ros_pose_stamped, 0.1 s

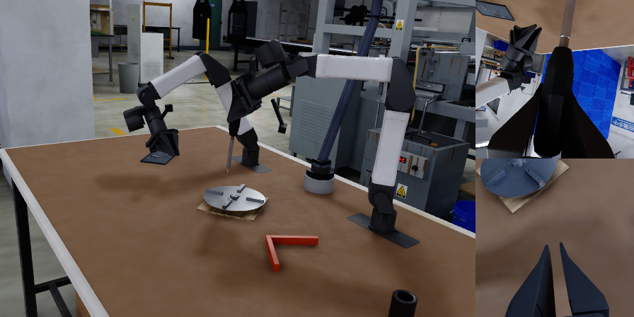R 403 -254 104, -1 72 -69, 100 5 4, 13. L 331 -52 255, 49 -70 -53, 81 59 -4, 29. Camera 1032 922 531, -57 -76 -31, -81 58 6
right_pose: {position: {x: 0.4034, y: -0.2541, z: 0.1040}, orientation: {x: -0.627, y: -0.673, z: -0.282, w: 0.271}}
right_gripper: {position: 0.0134}
left_pose: {position: {x: 0.3313, y: -0.0520, z: 0.2548}, orientation: {x: 0.388, y: 0.783, z: -0.234, w: 0.426}}
left_gripper: {position: 0.0286}

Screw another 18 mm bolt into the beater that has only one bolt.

right_pose: {position: {x: 0.4078, y: -0.2939, z: 0.0908}, orientation: {x: -0.692, y: -0.647, z: -0.224, w: 0.228}}
right_gripper: {position: 0.0089}
left_pose: {position: {x: 0.3196, y: -0.0266, z: 0.2385}, orientation: {x: 0.389, y: 0.830, z: -0.176, w: 0.360}}
left_gripper: {position: 0.0180}
